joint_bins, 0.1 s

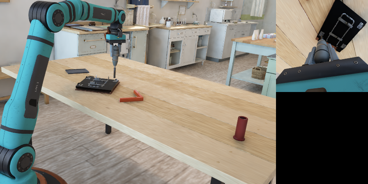R joints -15 17 79 0 83 -61, 810 195 950, 0 0 -100, -97 26 0, 37. Base. Camera -368 -1021 1297, 72 62 -32, 67 -74 7

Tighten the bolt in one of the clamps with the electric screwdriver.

125 126 130 128 128 131 61 128 128 128
